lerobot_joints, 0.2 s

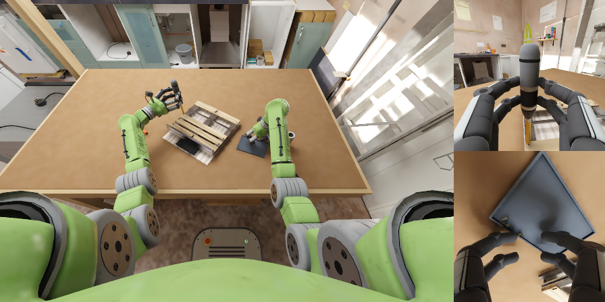R joints -1 7 42 61 53 -125 -67, 594 -151 771, 17 16 -97, -42 91 8, 34, tips 18 -25 131, 18 25 131, -18 25 130, -18 -25 130. L joints 24 20 32 40 110 -75 22, 747 247 933, 77 -64 1, -64 -77 -1, 23, tips 18 19 146, 18 -20 146, -18 -20 146, -18 19 145. Torso joints 608. Base. Head 0 58. Camera 102 1 1440, 53 0 -85, 0 -100 0
{"right_j1.pos": -0.7, "right_j2.pos": 7.3, "right_j3.pos": 41.8, "right_j4.pos": 61.3, "right_j5.pos": 53.3, "right_j6.pos": -125.1, "right_j7.pos": -67.2, "right_grip.pos": 27, "right_thumb_x.pos": 18.4, "right_thumb_y.pos": -24.8, "right_thumb_z.pos": 130.8, "right_index_x.pos": 18.4, "right_index_y.pos": 24.9, "right_index_z.pos": 130.8, "right_middle_x.pos": -18.4, "right_middle_y.pos": 25.0, "right_middle_z.pos": 130.4, "right_ring_x.pos": -18.4, "right_ring_y.pos": -25.0, "right_ring_z.pos": 130.5, "left_j1.pos": 23.9, "left_j2.pos": 19.6, "left_j3.pos": 31.9, "left_j4.pos": 40.3, "left_j5.pos": 110.3, "left_j6.pos": -74.8, "left_j7.pos": 22.2, "left_grip.pos": 18, "left_thumb_x.pos": 18.3, "left_thumb_y.pos": 19.0, "left_thumb_z.pos": 145.7, "left_index_x.pos": 18.4, "left_index_y.pos": -20.0, "left_index_z.pos": 145.8, "left_middle_x.pos": -18.4, "left_middle_y.pos": -19.9, "left_middle_z.pos": 145.9, "left_ring_x.pos": -18.4, "left_ring_y.pos": 19.3, "left_ring_z.pos": 145.0, "t1.pos": 607.8, "forward.pos": 0.0, "left.pos": 0.0, "turn_left.pos": 0.0, "pan.pos": 0.0, "tilt.pos": 57.9}

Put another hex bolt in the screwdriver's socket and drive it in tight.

{"right_j1.pos": -0.6, "right_j2.pos": 7.3, "right_j3.pos": 41.6, "right_j4.pos": 61.3, "right_j5.pos": 53.3, "right_j6.pos": -124.8, "right_j7.pos": -67.3, "right_grip.pos": 27, "right_thumb_x.pos": 18.4, "right_thumb_y.pos": -25.0, "right_thumb_z.pos": 131.5, "right_index_x.pos": 18.4, "right_index_y.pos": 24.9, "right_index_z.pos": 130.7, "right_middle_x.pos": -18.4, "right_middle_y.pos": 25.0, "right_middle_z.pos": 130.3, "right_ring_x.pos": -18.4, "right_ring_y.pos": -25.0, "right_ring_z.pos": 130.3, "left_j1.pos": 23.8, "left_j2.pos": 19.7, "left_j3.pos": 31.7, "left_j4.pos": 40.2, "left_j5.pos": 110.3, "left_j6.pos": -74.8, "left_j7.pos": 22.1, "left_grip.pos": 7, "left_thumb_x.pos": 18.4, "left_thumb_y.pos": -11.0, "left_thumb_z.pos": 129.8, "left_index_x.pos": 19.4, "left_index_y.pos": 24.8, "left_index_z.pos": 116.8, "left_middle_x.pos": -18.4, "left_middle_y.pos": 24.0, "left_middle_z.pos": 118.9, "left_ring_x.pos": -18.4, "left_ring_y.pos": -20.8, "left_ring_z.pos": 122.0, "t1.pos": 607.6, "forward.pos": 0.0, "left.pos": 0.1, "turn_left.pos": 0.0, "pan.pos": 0.0, "tilt.pos": 57.9}
